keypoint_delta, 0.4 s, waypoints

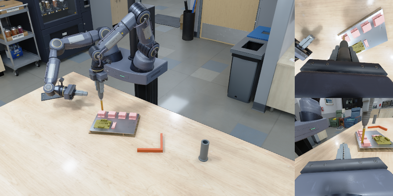R -404 908 1458, 99 13 -3, -4 1 -100, 2. L -288 813 1351, -2 100 0, 72 1 -70, 31. Base. Camera 1007, -1 54 84, 100 2 0

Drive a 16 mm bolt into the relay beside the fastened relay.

R500500500500500496500500505 L500490501477500521522501477 B500499500
